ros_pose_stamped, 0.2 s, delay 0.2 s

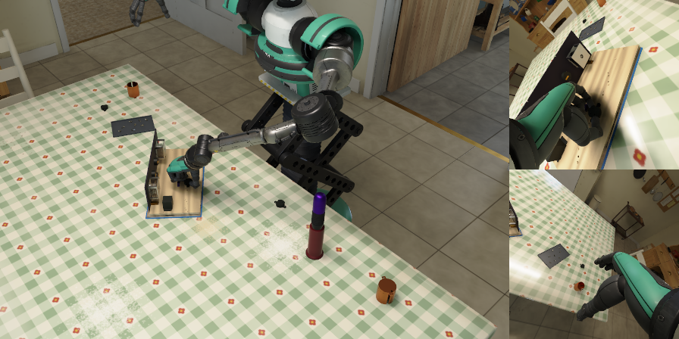R 318 -440 318, 0 0 -100, 100 0 0, 96, tips 15 -12 123, 21 106 124, 4 106 125, -13 107 122, -28 104 102. L 489 89 12, -1 0 -100, -30 95 0, 10, tips 17 -30 107, 18 -63 108, 6 -45 63, -10 -43 56, -22 -42 51. Base. Camera 989 1219 1069, -43 -64 -63, -83 56 -1
right_pose: {position: {x: 0.3176, y: -0.4399, z: 0.3184}, orientation: {x: 0.707, y: 0.707, z: -0.001, w: 0.002}}
right_gripper: {position: 0.0960}
right_thumb: {thumb_x: 0.0149, thumb_y: -0.0119, thumb_z: 0.1231}
right_index: {index_x: 0.0211, index_y: 0.1056, index_z: 0.1242}
right_middle: {middle_x: 0.0039, middle_y: 0.1062, middle_z: 0.1253}
right_ring: {ring_x: -0.0126, ring_y: 0.1067, ring_z: 0.1216}
right_little: {little_x: -0.0282, little_y: 0.1044, little_z: 0.1022}
left_pose: {position: {x: 0.4893, y: 0.0887, z: 0.0122}, orientation: {x: 0.152, y: -0.988, z: -0.001, w: 0.003}}
left_gripper: {position: 0.0096}
left_thumb: {thumb_x: 0.0168, thumb_y: -0.0295, thumb_z: 0.1068}
left_index: {index_x: 0.0178, index_y: -0.0635, index_z: 0.1082}
left_middle: {middle_x: 0.0063, middle_y: -0.0448, middle_z: 0.0628}
left_ring: {ring_x: -0.0100, ring_y: -0.0430, ring_z: 0.0557}
left_little: {little_x: -0.0216, little_y: -0.0420, little_z: 0.0506}
base: {forward: 0.0000, left: 0.0000, turn_left: 0.000}

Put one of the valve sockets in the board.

right_pose: {position: {x: 0.3174, y: -0.4397, z: 0.3186}, orientation: {x: 0.707, y: 0.707, z: -0.001, w: 0.002}}
left_pose: {position: {x: 0.4888, y: 0.0892, z: 0.0123}, orientation: {x: 0.152, y: -0.988, z: -0.001, w: 0.002}}
left_gripper: {position: 0.0137}
left_thumb: {thumb_x: 0.0167, thumb_y: -0.0263, thumb_z: 0.1066}
left_index: {index_x: 0.0177, index_y: -0.0666, index_z: 0.1084}
left_middle: {middle_x: 0.0063, middle_y: -0.0448, middle_z: 0.0626}
left_ring: {ring_x: -0.0101, ring_y: -0.0431, ring_z: 0.0557}
left_little: {little_x: -0.0214, little_y: -0.0419, little_z: 0.0505}
